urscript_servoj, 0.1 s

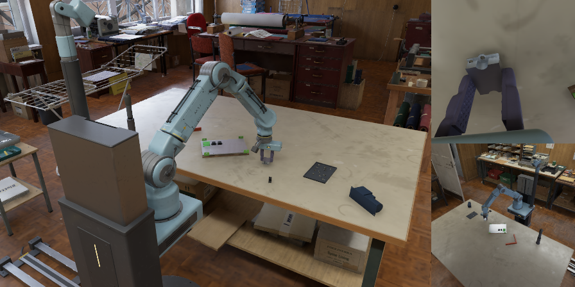R joints 9 45 -14 98 4 46 -56, 573 -175 788, 0 0 -100, -22 98 0, 32. Torso joints 431. Base. Camera -694 -743 1543, 75 49 -44, 54 -84 -2
servoj([0.1638, 0.7776, -0.2451, 1.7033, 0.0633, 0.8015, -0.9836])
rq_move(142)
set_torso([0.431])
set_base([0.000, 0.000, 0.0000])

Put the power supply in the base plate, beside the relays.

servoj([0.1049, 0.7485, -0.2808, 1.6905, 0.0594, 0.8590, -0.8952])
rq_move(177)
